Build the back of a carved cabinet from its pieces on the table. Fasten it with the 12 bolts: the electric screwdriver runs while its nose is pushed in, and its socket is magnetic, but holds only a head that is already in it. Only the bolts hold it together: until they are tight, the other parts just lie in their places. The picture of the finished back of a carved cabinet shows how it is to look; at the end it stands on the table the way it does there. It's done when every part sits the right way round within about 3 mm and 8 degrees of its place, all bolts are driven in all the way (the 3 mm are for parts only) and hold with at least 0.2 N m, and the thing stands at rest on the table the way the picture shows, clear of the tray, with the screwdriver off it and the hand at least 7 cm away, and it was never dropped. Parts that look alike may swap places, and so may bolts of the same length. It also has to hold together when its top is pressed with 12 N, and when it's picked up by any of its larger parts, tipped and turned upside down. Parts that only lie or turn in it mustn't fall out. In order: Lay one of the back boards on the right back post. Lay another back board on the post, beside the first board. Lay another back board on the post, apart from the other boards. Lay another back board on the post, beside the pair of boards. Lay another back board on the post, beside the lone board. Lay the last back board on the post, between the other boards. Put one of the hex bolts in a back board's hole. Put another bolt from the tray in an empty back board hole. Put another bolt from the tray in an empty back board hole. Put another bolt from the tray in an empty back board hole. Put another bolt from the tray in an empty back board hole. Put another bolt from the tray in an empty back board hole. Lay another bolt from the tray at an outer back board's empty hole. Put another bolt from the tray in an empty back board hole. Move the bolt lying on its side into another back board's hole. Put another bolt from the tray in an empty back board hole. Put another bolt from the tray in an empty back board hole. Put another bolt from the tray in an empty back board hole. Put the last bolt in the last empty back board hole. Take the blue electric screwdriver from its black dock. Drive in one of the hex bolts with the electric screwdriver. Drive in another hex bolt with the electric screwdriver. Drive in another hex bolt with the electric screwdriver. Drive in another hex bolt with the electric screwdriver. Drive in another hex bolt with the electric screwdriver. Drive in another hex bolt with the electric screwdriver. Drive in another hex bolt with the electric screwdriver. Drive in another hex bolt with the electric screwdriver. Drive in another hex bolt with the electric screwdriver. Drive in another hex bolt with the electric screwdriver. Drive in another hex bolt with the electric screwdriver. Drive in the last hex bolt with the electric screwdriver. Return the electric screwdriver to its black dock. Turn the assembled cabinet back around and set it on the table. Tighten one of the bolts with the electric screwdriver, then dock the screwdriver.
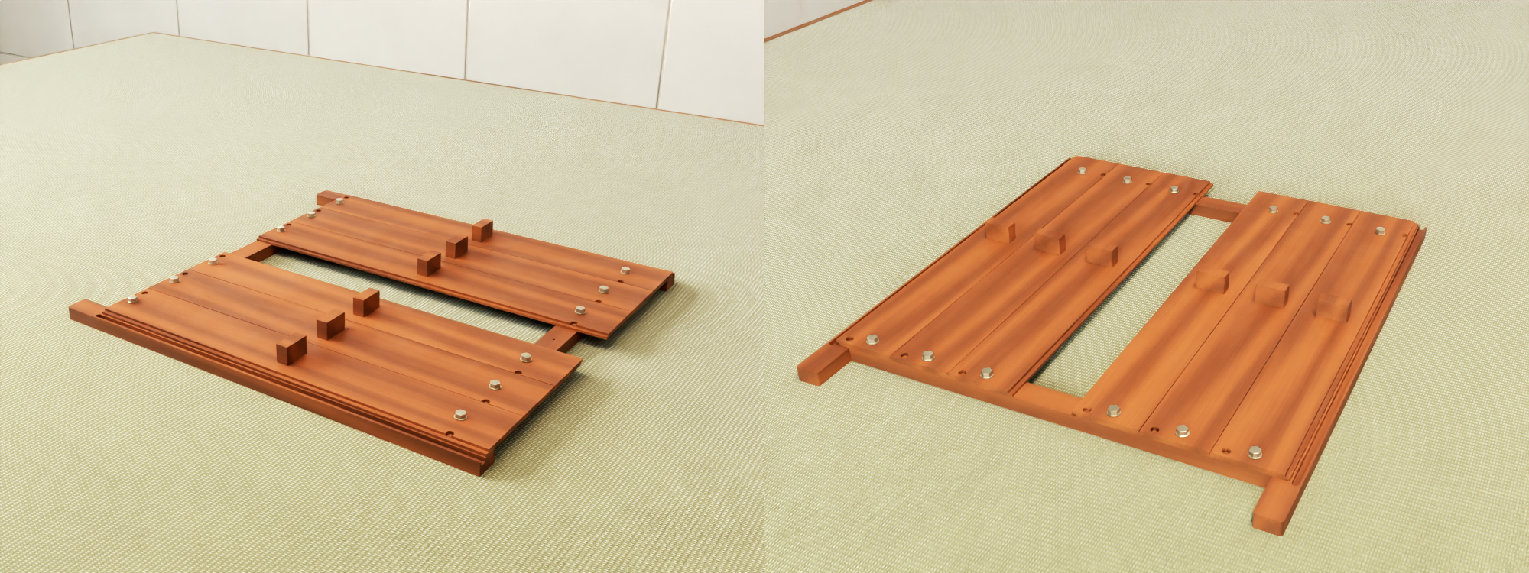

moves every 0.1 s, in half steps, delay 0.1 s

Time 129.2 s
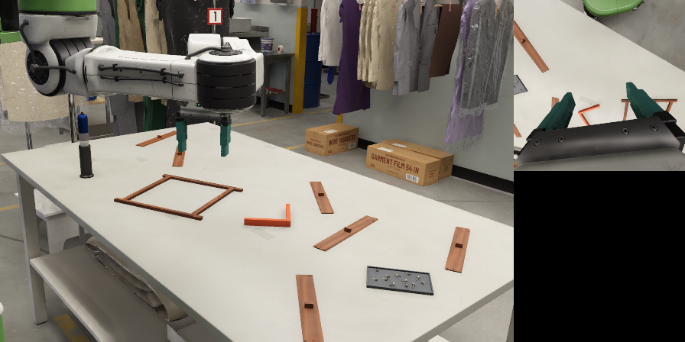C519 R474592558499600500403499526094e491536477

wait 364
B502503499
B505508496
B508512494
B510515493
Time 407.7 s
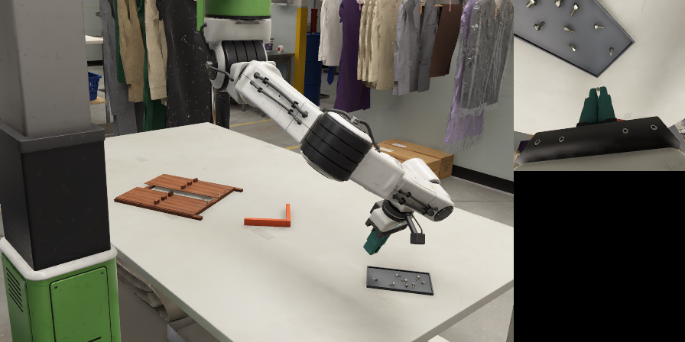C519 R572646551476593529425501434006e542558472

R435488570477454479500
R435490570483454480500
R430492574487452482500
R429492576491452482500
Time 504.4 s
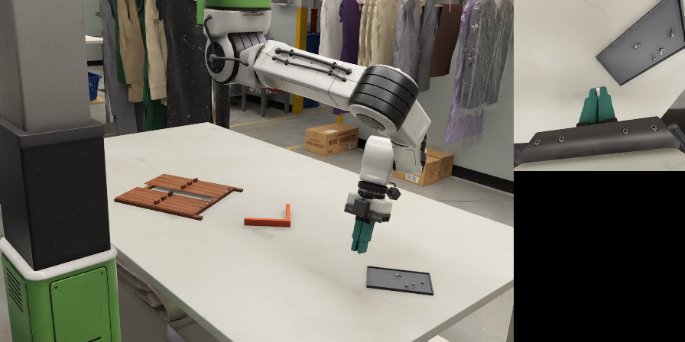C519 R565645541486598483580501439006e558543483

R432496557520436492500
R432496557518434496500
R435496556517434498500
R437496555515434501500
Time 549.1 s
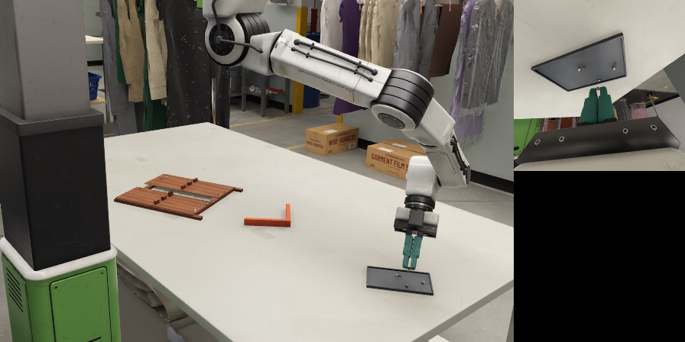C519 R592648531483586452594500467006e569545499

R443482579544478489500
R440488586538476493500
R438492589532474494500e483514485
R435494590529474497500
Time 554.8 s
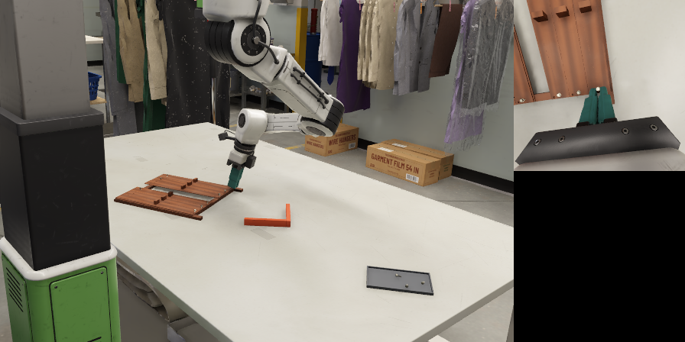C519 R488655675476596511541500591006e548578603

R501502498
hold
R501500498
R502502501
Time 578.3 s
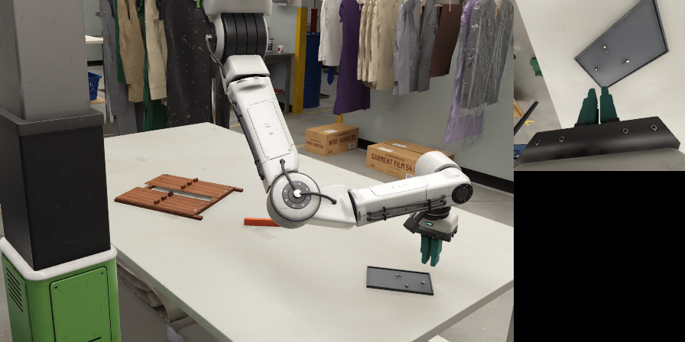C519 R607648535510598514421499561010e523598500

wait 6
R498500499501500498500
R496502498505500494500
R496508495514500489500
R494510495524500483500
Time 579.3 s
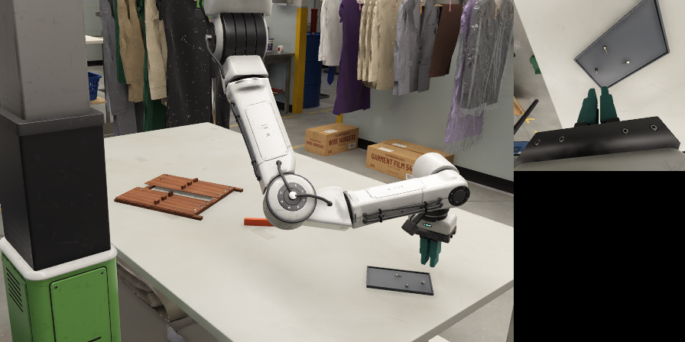C519 R607649535513598517421500561010e521599500

R493512492530500477500
R493514492535502471500
R492516489538502470500
R492514489538500470500
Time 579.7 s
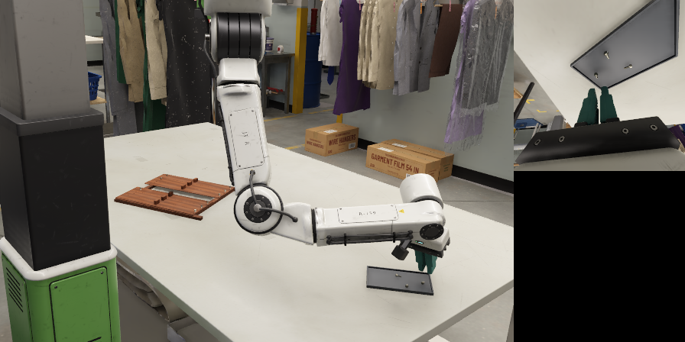C519 R605652533533584543421499561010e503608508

R494512490533500475500
R495512493526502480500
R497510494516502486500
R497506496508500493500
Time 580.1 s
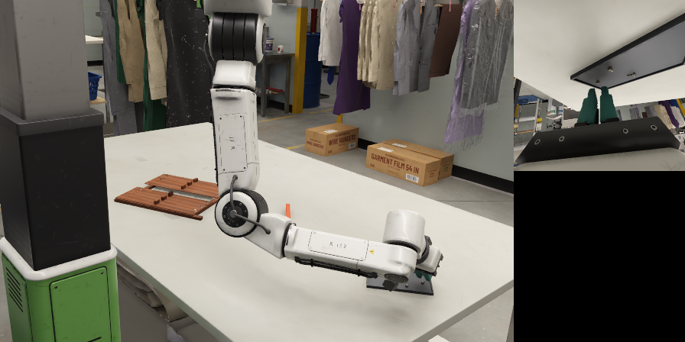C519 R604654531544569557421500562010e498612516

R498506499
R499506502
R500506500502500501500
R500504500
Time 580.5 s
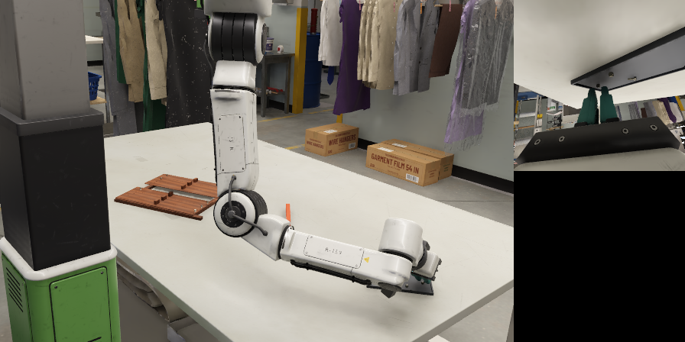C519 R604656531546567559421500562010e497612518

R500504500500500500500
R500504500
hold
R500502500
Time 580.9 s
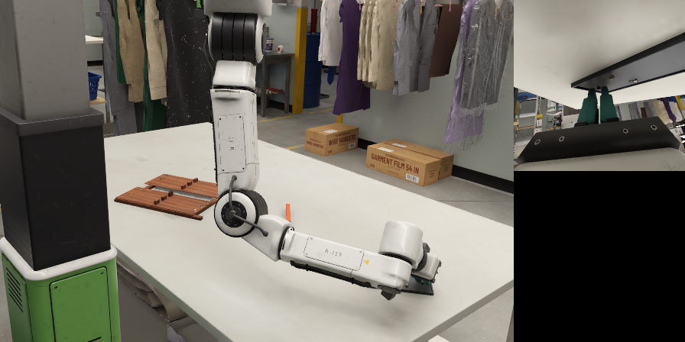C519 R604657531546567559421499562010e498612518

hold
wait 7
R500500500500500500490
hold
hold
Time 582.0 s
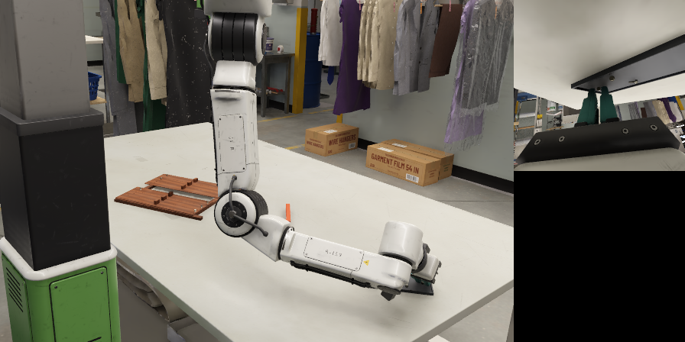C519 R604657531545567559421499562010e498612518

hold
hold
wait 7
R500496500
R500492500
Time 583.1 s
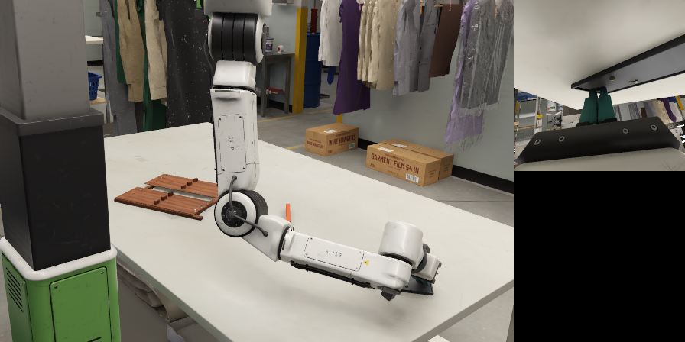C519 R604657531545567559421499562006e498612518

R497486501497500501500
R496476503495498504500
R492470507489494508500
R484468514479486514500
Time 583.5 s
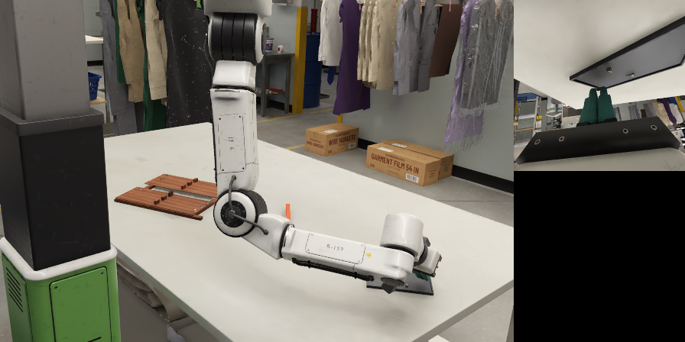C519 R604653531543569557421499561006e497612517

R474470525470478518500
R457476534462470521500
R446482544459460522500
R435486552461450518500
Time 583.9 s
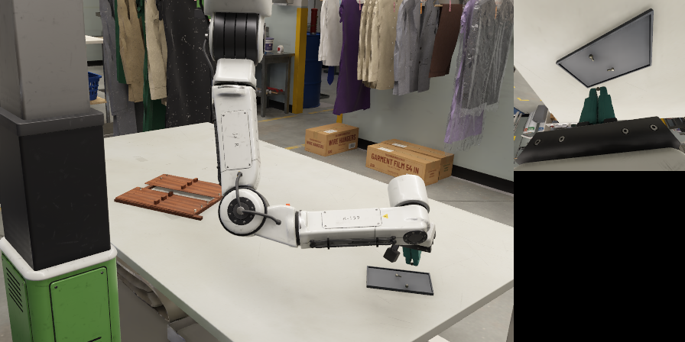C519 R596647537523586544411501545006e500608507

R427488562465444511500e526478468
R421488569469442507500
R418488570473440504500
R418492568477438501500e537468463
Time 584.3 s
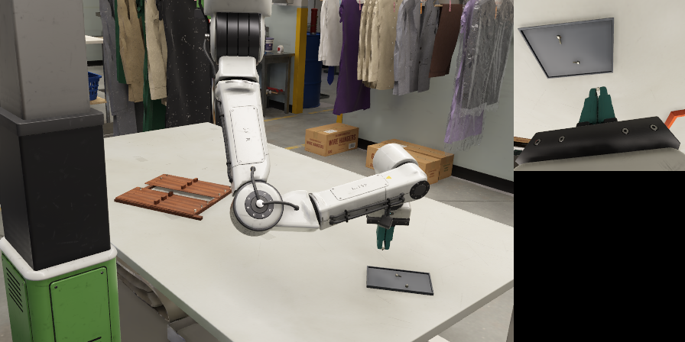C519 R578645552501597523400501499006e507602498

R416494567480438499500e546464463
R418494568483438498500e561458469
R418494570485438494500
R421496569488438494500e573472502
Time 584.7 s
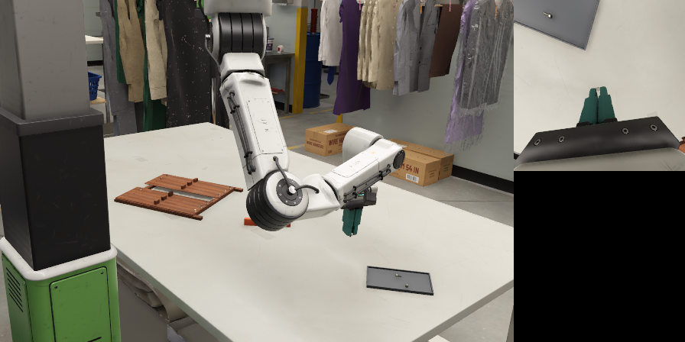C519 R560643567497600508411501454006e518594492

R420498571489438494500e589474515
R420502571490438493500e595478534
R420502571493440492500e598482553
R418498570495440493500e606480573
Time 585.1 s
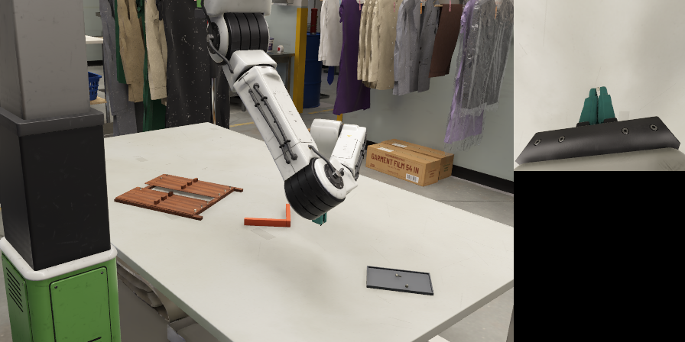C519 R545644580500600500437500423006e533590496

R418496570496438491500e592492593
R419496569496438491500
R418498568497440492500
R417500569499440493500
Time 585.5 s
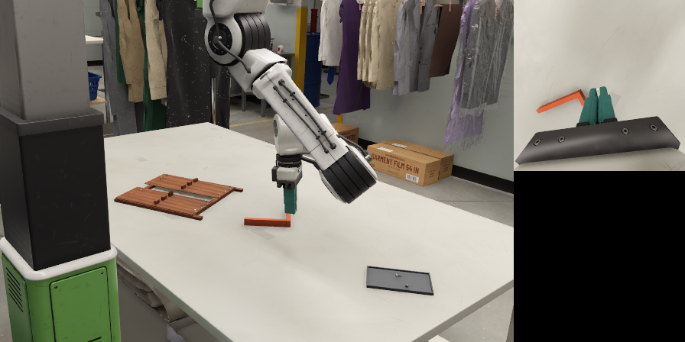C519 R526643596509600498483500401006e554590521

R414500570501438494500
R415498573502436492500e498526621
R414496575502436492500
R414498575503436495500
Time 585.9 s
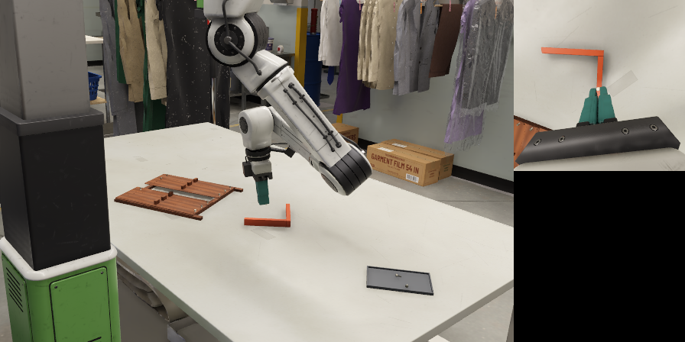C519 R507643612514599504530499405006e554596548

R414498575505436496500
R413500572505436496500
R413502572505436496500
R416502571506436497500e486466623
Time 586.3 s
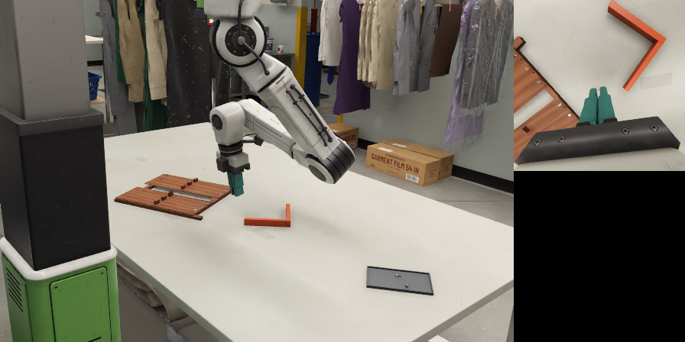C519 R489643628514598513571499430006e548597573

R416502571505436498500e498434643
R415506573504436500500e486426639
R416506576504436500500
R418504575504434500500
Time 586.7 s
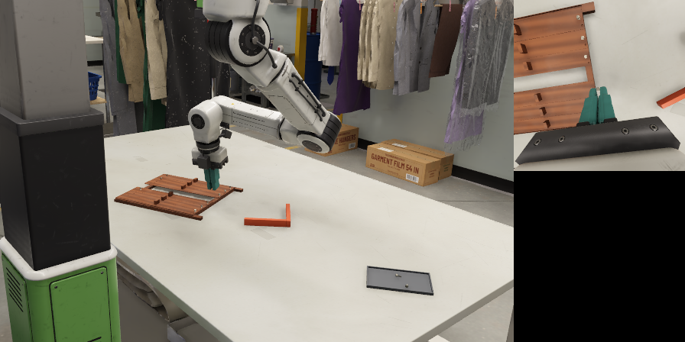C519 R470644643507598521596499471006e543584601

R419504573504434502500
R419504573504436502500
R418504575504436502500
R418506575503436504500
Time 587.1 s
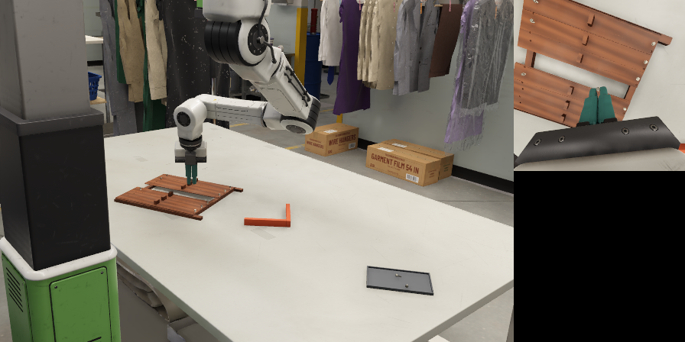C519 R454646657498597523599499513006e535579613

R418510575503436504500
R420512576503438504500
R423514570503440504500
R432516562503448504500
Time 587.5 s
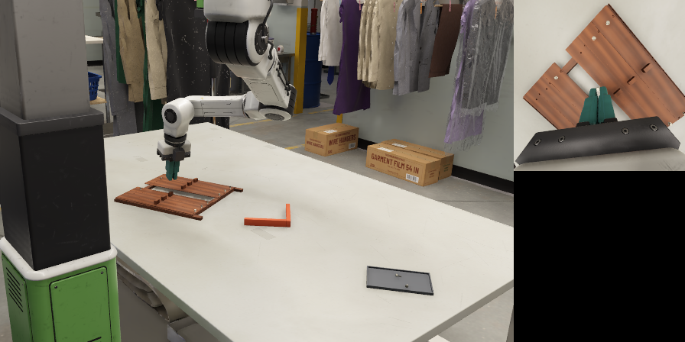C519 R436648672486597520582500557006e519573625

R446518551504458502500
R465514536504472502500
R484508523502486501500
R496502512502494501500
